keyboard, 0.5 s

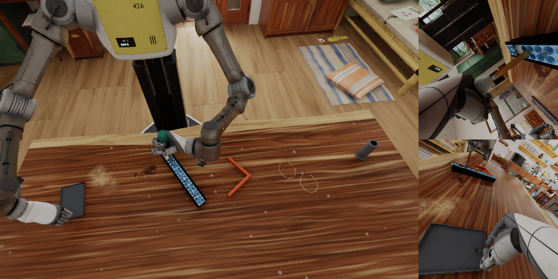R -575 834 226, -7 99 10, 98 8 -17, 0, tips 18 39 122, 19 62 123, 7 47 80, -11 43 71. L -242 698 419, -90 4 -44, 44 -3 -90, 0, tips 22 -64 115, 22 -41 72, 6 -40 72, -10 -37 66. Base. Camera 869, -2 83 56, 100 2 0

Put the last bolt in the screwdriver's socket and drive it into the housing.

L> a12 r2 w16 k7 l5
